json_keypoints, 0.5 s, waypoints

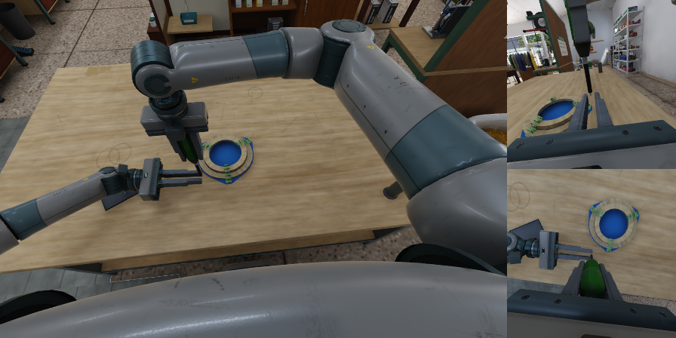R 468 122 216, 2 1 -100, 0 -100 -1, 34. L 470 134 87, 0 -99 -12, -100 0 1, 16. Camera 123 -5 705, 50 -6 -86, -11 -99 0
{"right": {"points": [466.1, 121.6, 336.4, 468.0, 149.2, 216.6, 468.0, 95.5, 216.3]}, "left": {"points": [469.9, 252.7, 101.9, 451.7, 133.6, 87.2, 487.9, 133.6, 87.0]}}

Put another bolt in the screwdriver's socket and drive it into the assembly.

{"right": {"points": [464.3, 122.6, 355.9, 466.2, 145.1, 236.1, 466.2, 101.5, 235.8]}, "left": {"points": [469.8, 252.7, 101.9, 451.6, 133.6, 87.2, 487.8, 133.6, 87.0]}}
